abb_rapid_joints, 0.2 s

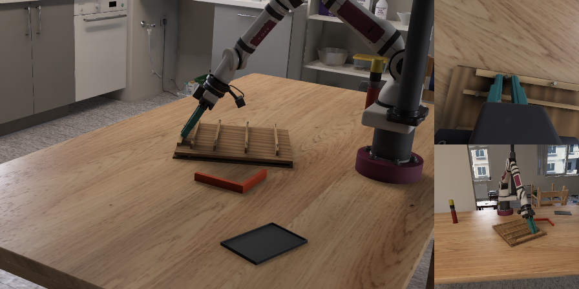R joints -16 48 96 40 10 -57, 522 175 46, 44 23 -87, 49 -87 1, 13. Camera -309 1556 567, 44 -84 -32, -87 -49 6
MoveAbsJ [-16.0,48.3,96.0,39.5,10.0,-56.7], vmax, fine, tool0;
g_MoveTo 13.0;

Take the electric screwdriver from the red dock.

MoveAbsJ [-15.8,46.9,96.9,37.4,10.6,-55.0], vmax, fine, tool0;
